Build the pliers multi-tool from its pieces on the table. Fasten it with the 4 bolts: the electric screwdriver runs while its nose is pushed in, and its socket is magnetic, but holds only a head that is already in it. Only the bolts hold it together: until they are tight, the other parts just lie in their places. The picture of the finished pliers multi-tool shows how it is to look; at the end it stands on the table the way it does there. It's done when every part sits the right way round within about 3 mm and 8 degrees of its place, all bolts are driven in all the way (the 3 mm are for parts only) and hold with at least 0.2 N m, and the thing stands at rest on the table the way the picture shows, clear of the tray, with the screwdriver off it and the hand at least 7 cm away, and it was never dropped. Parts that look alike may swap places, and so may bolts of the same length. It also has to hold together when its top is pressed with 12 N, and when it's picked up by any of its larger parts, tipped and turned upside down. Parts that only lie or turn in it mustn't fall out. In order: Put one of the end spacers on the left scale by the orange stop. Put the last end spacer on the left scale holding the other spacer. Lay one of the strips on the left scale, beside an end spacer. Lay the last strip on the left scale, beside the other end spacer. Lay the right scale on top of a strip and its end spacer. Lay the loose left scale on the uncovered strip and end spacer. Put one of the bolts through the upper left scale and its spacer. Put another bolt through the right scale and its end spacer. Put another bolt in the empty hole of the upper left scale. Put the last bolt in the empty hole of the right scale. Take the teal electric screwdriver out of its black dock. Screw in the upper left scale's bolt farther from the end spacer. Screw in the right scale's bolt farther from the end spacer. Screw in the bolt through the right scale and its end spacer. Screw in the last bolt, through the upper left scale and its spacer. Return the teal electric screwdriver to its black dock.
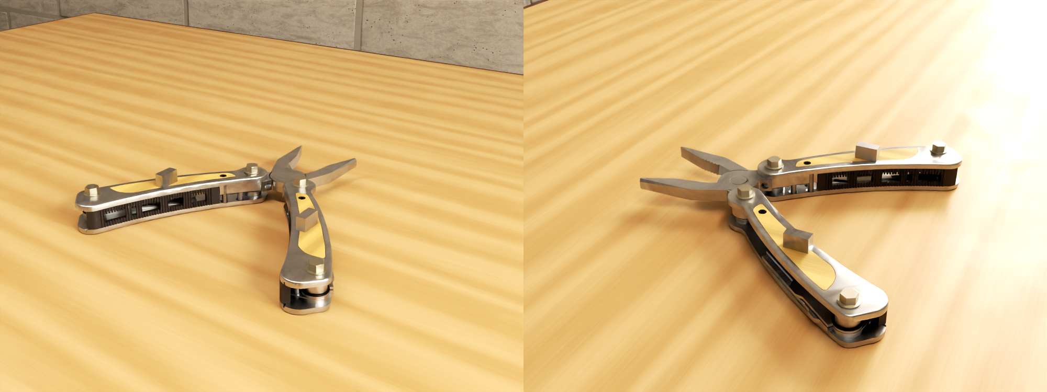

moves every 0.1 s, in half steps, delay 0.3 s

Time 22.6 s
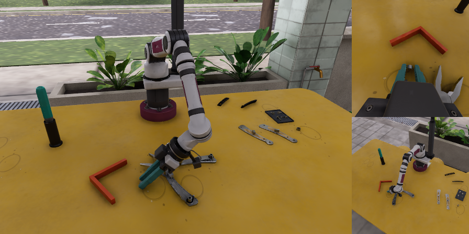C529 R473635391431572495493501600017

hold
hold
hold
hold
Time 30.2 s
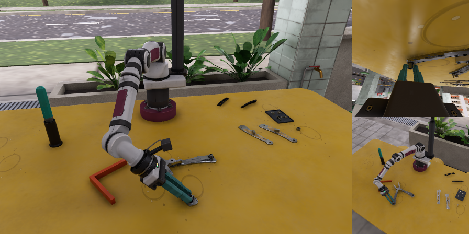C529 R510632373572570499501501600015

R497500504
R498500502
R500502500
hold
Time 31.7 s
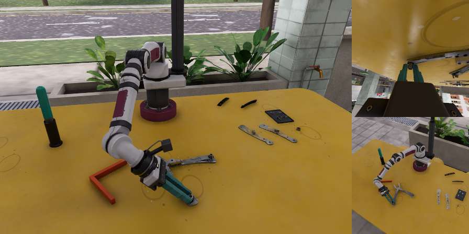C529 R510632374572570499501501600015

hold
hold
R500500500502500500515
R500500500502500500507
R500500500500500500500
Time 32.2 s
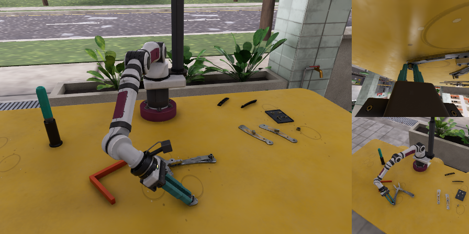C529 R510633373572570499501501600015

hold
hold
hold
hold
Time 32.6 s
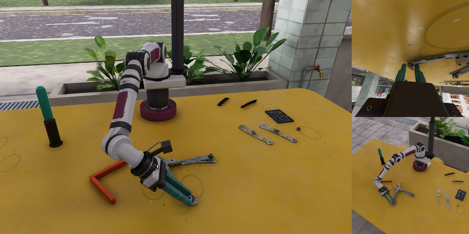C529 R510633374572570499501500600022

R500498500
R500496500
R500486502
R500476502
R500472500
R502474500
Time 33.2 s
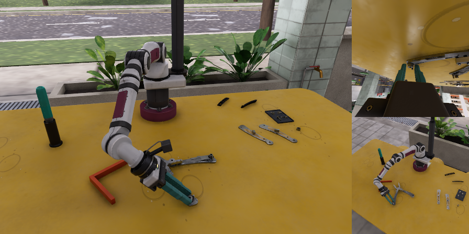C529 R510632374572570499501500600022

R502484500
hold
hold
hold
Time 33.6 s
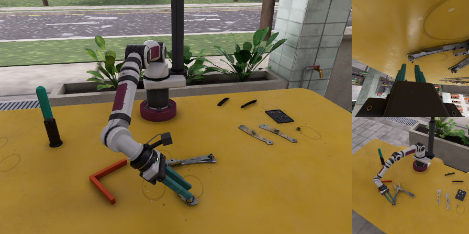C529 R510627374572570499501500600022

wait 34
R500500500500500500528
R507496507500494502500
R517492516499488504500
R535488529498476508500
R551486541498466512500
R565484552497454514500
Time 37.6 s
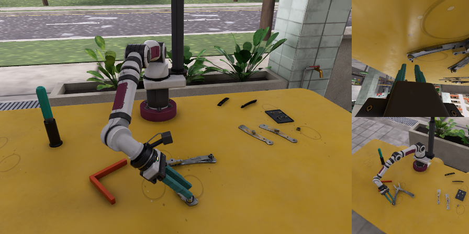C529 R511626375571570501498501600035

R572482561497446516500
R575486566495442517500
R574490568493442517500
R576494568491442517500
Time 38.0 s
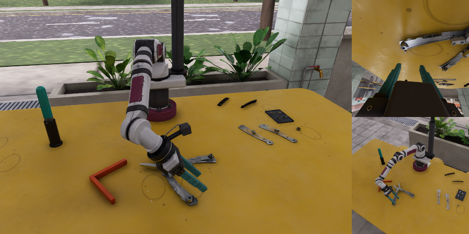C529 R522623384562576517472501596050

R580500571489442516500
R582502571487442514500
R580500569486442511500
R583496567486444509500
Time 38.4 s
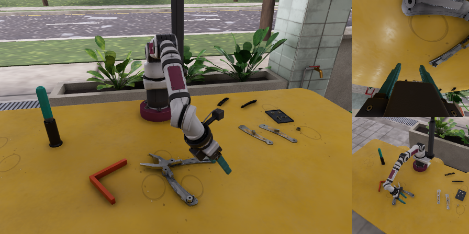C529 R539622398541585534435501576050

R585496568484444507500
R583500567485444505500
R578504568483444503500
R576504568483444503500
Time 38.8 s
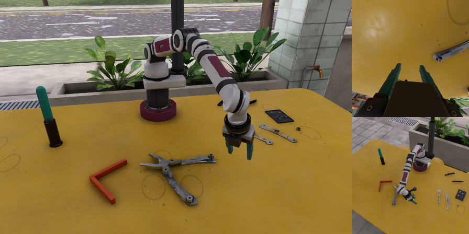C529 R556622413518592536410501543050

R579502566482444500500
R579500564482444499500
R577496564483444495500
R575496564483444493500
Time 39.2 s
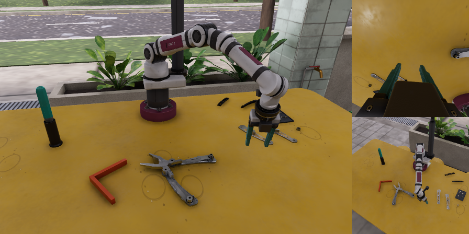C529 R573622427501596528400501503050

R577498564483444493500
R581502567483442491500
R581502567484442489500
R584504569487442485500
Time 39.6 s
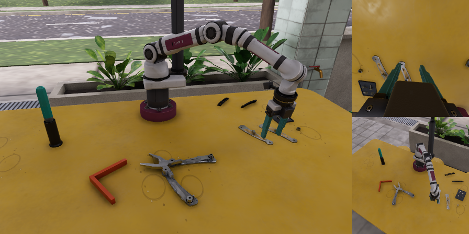C529 R589622441496599514407501462050

R587508568487444483500
R584518569489444484500
R579526566491446484500
R568530558493452484500
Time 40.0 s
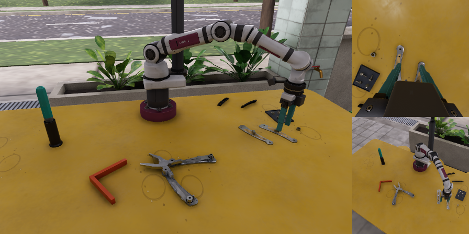C529 R606623456500600501432501427050

R558528546495460485500
R544522533498472487500
R529516520500482492500
R517508509
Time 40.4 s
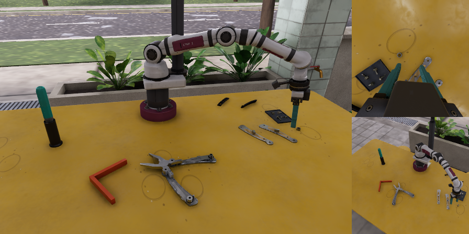C529 R621628469511599496463501407050

R506502501498498498500
hold
R500500500
hold
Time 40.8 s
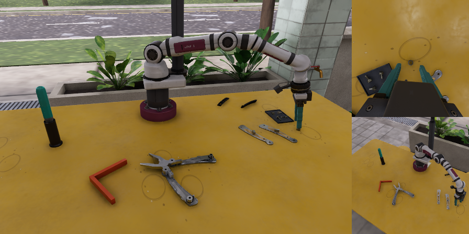C529 R627630473516599497474501403050

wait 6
R500500500500500500492
R500502500
R500502498
R502504498502500500492
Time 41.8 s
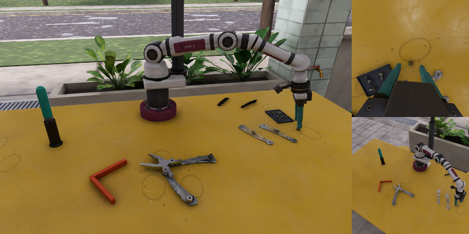C529 R626630473516599496474501403050

R505506497
R505510497500500500492
R505510497
R505510497
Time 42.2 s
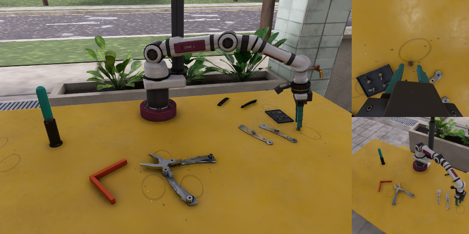C529 R627631473516599497474501403034

R504512499
R504514501
R502516500
R502512500
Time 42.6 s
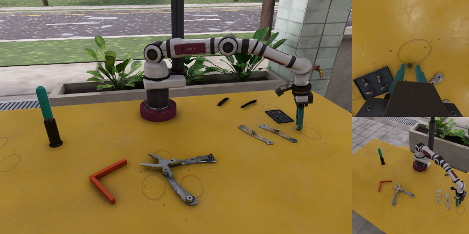C529 R628633472516599497474501403026

R502510500
R500506502
hold
hold
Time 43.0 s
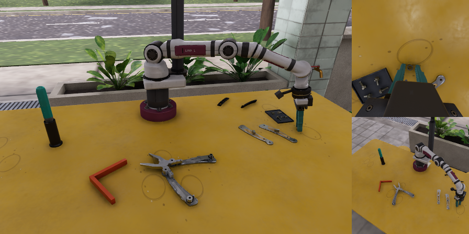C529 R628636472516599497474501403026

R500500500500500500492
hold
hold
R500500500500500500492
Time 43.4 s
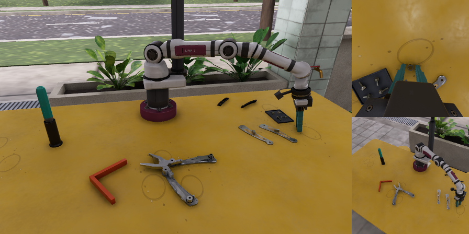C529 R628636473516599497474501403026

hold
hold
hold
R500500498500500500494
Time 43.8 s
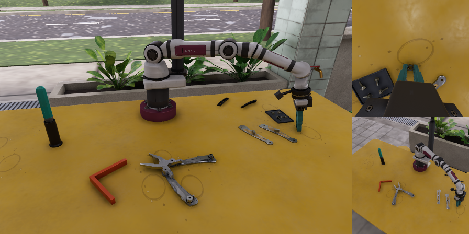C529 R628636473516599497474501403015

hold
R500500500
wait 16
R500494500
R496484497
R485472491502504502500
R471464484501508504500
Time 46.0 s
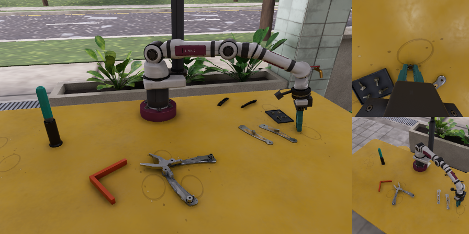C529 R628636472516599497474501403015

R450458476501514506500
R431456468502518509500
R416462461504522511500
R408470458504524511500
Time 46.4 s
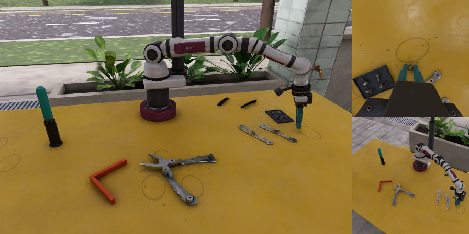C529 R624630470515599497470501405015

R405480453504526511500
R406488451504528511500
R408492451502528509500
R407494453503528507500
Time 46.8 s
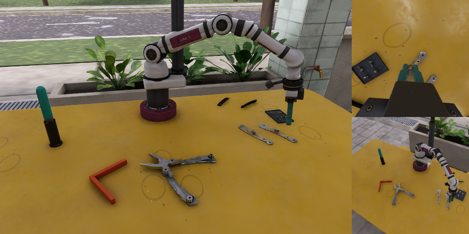C529 R607623462510600497455502411015

R405496455501528506500
R401498456501526504500
R401500456500526502500
R401502452500528502500
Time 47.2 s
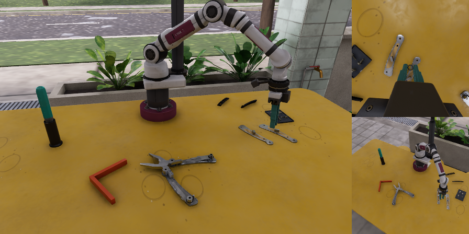C529 R588621452505600499438502421015

R404502451498528502500
R406502451496528501500
R408504451494526499500
R408508449494526499500
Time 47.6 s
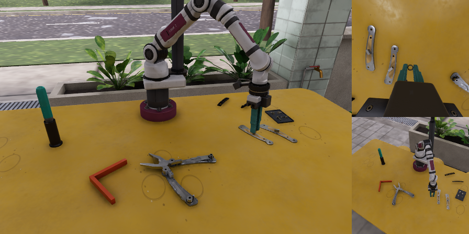C529 R568621442505600498424502435015

R408514451492526498500
R411518454490526498500
R422518462490524498500
R437516469492520500500
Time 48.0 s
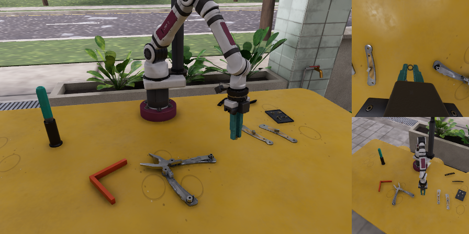C529 R548623432506600493413502450015

R455514479494514501500
R470512486496508499500
R485506493498504500500
R494502497
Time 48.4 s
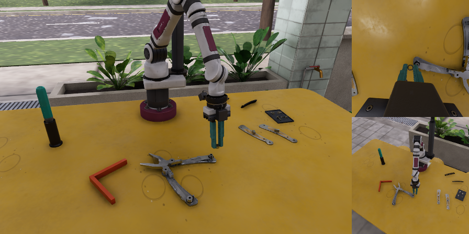C529 R533626424506599486407501464015

hold
hold
hold
hold
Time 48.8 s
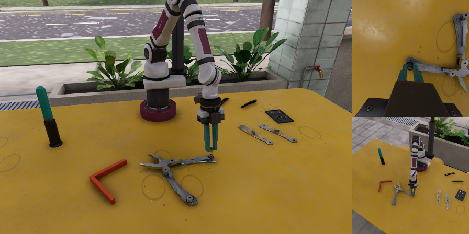C529 R531627423506599485406501467015

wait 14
R500502500
R500506500
R500508500
R500510500
R500512500
R502510498
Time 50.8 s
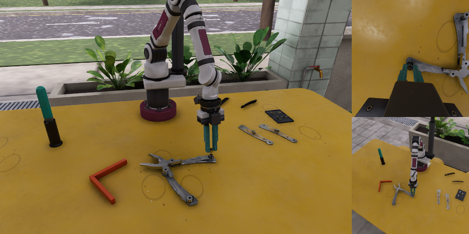C529 R531629423506599485406501467015

R502508498
R500506500
R500504502
R500502502
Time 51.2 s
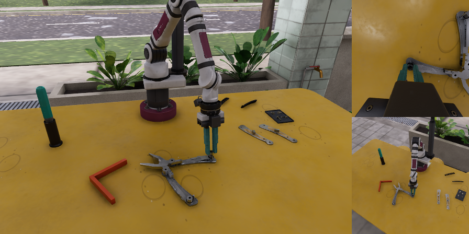C529 R531631423506599485406501467015

R500502502
hold
R498502500
R499502496
R501502496
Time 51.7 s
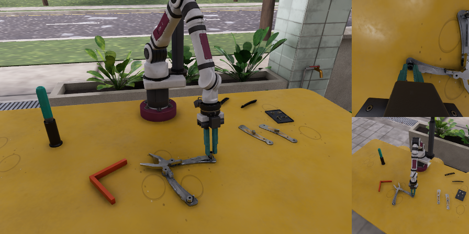C529 R531631423506599485406501467015

R502502498
R504502503
R501502504
hold
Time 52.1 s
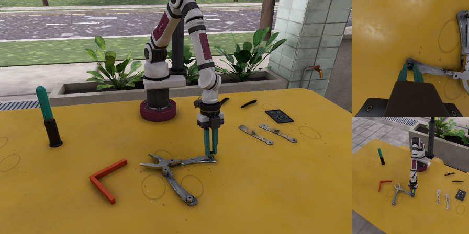C529 R531631423506599485406501467015

R500502500
R500504500
hold
R500504500
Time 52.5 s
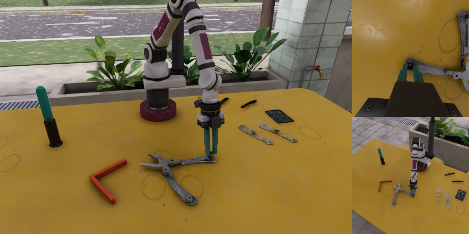C529 R531631423506599485406501467015

hold
hold
hold
hold
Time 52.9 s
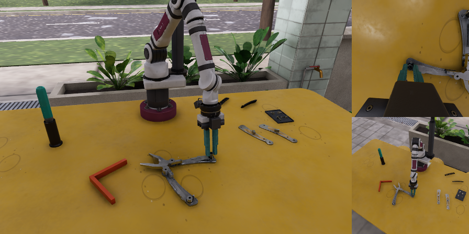C529 R531632423506599485406501467015

hold
R500502502
R500506502
R500508500
R500506500
R500504500
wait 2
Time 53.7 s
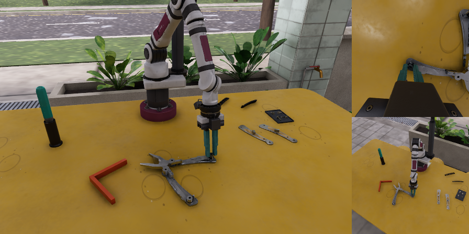C529 R531633423506599485406501467015

hold
hold
R500500500500500500514
R500500500500500500507
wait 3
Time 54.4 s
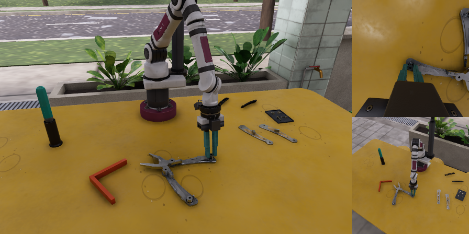C529 R531634423506599485406501467019

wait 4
R500498500
R500492500
R500480500
R500474500
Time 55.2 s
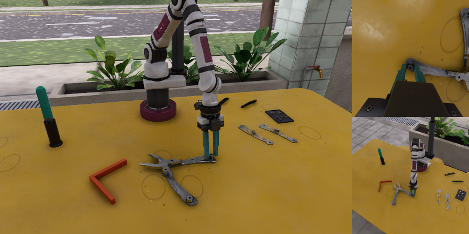C529 R531634423506599485406501467022

R500472498
R500480498
R500490498
R500498500
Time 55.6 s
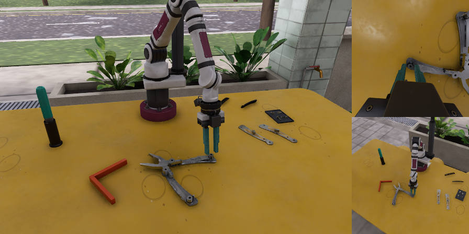C529 R531629423506599485406501467022

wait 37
R503498505500498500522
R509494514502492500500
R520488532504484503500
R533486551506476503500
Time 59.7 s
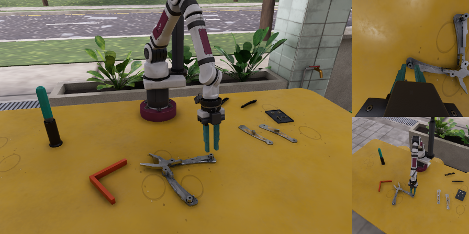C529 R531627423506599485406501467022

R544484568507466504500
R551482581509458504500
R556482590509454506500
R557488593509450506500
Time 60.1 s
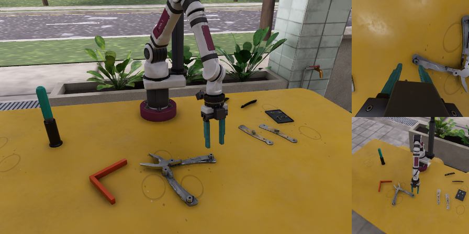C529 R536625431506599488411500454044

R559494595507448505500
R558498597507448504500
R556500599507448504500
R552500598506446503500
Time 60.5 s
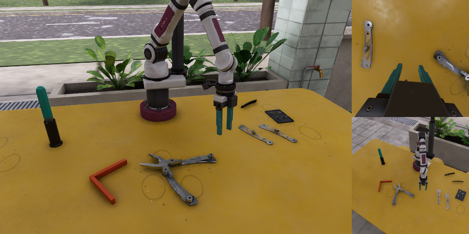C529 R548622450504600495432499427044

R553502596506446503500
R556504599506448503500
R558504601504448503500
R556500601502450500500
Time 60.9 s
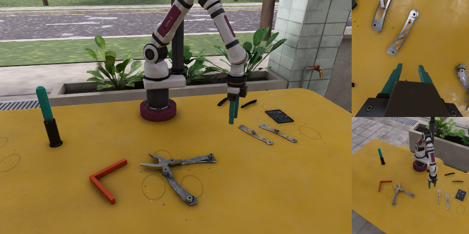C529 R559622470502600498464499407044

R556500599504452501500
R556500599504452501500
R556502601502454500500
R554504600502456498500
